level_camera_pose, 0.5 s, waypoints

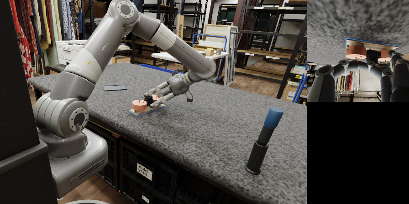R 65 351 913, -61 65 46, -60 0 -80, 0, tips 0 -11 158, 30 95 176, 0 8 160, -30 95 176. Base. Camera 427, 3 40 92, 100 -7 0
R516588478439565546440500420000t500500500i500500500m500500500r500500500 B500500500

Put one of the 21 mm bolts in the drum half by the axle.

R516589478439565546440500420000t500506496m500490494r500501500
